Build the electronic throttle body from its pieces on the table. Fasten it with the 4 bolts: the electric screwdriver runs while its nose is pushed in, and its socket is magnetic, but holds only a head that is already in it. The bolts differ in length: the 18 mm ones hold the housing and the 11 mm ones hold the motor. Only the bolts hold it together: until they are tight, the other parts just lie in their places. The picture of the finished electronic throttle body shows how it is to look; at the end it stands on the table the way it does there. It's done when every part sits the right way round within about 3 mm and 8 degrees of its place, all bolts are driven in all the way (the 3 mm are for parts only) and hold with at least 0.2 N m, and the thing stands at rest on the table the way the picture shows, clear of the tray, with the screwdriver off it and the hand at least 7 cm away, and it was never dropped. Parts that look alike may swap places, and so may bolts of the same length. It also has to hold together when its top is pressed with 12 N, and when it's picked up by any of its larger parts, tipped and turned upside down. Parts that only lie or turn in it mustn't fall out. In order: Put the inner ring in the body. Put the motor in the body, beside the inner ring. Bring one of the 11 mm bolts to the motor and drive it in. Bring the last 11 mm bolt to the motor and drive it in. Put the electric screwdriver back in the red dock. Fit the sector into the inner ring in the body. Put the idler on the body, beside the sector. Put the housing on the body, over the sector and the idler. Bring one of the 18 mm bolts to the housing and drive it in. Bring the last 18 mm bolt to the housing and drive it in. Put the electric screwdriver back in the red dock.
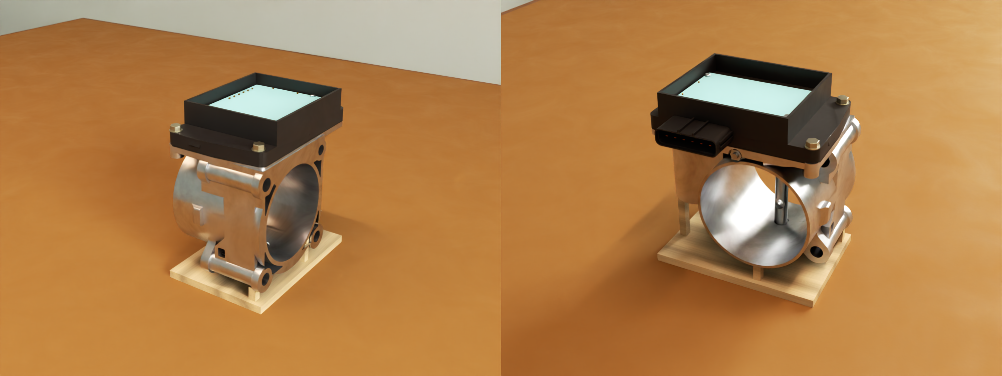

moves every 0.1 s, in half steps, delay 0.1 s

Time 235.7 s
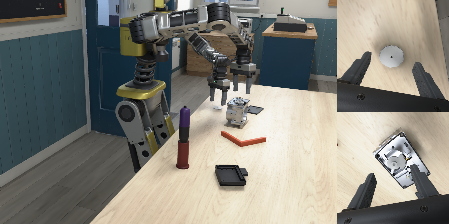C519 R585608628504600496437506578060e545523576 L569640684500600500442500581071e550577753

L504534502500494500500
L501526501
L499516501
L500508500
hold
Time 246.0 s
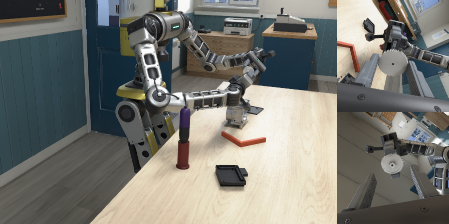C519 R586586616542483589442570541045e493596551 L590584626458518411431430519048e562592722

R514492530495502494500
R519490539495502494500
R518490538497502494500
R514492528
R508496515
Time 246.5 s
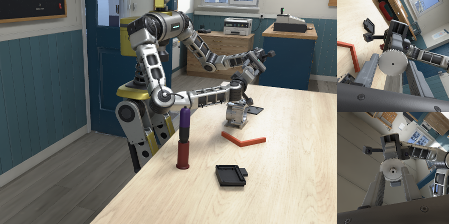C519 R590584625543483589446574540029e498597555 L590584626458518411431430519048e562592722

R504500504499500501503
hold
R500500500500500500496
R500500500500500500468
hold
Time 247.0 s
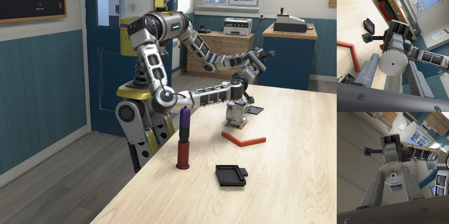C519 R591583626543484589446574539015e499597555 L590584626458518411431430519048e562592722

hold
L500500500
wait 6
L500500500500502500516
hold
L500500500500500500500
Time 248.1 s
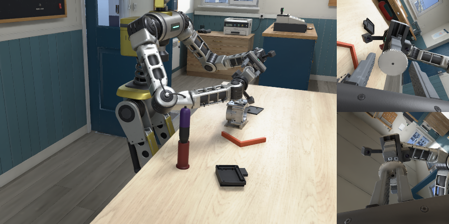C519 R591583626543484589446574540013e499597555 L590584626457518411431430519064e562592721

hold
hold
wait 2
L504498510501500504500
L510496523505498509500
L512494525510496518500
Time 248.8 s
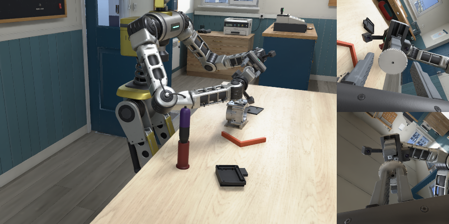C519 R591583626543484589446574539013e499597555 L591583628458518411433428517064e562592723

L509496516514494528500
L504498507513494529500
L503498503509496522500
L501498501505498512500
L500500500
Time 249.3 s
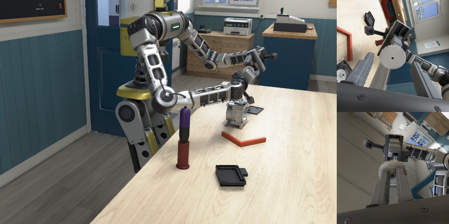C519 R591583626543484589446574539013e499597555 L593583631458518411449415507064e563590725

hold
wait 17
L497500494500500500505
L494502484499502501500
L491504478496504501500
L491504478499502501497
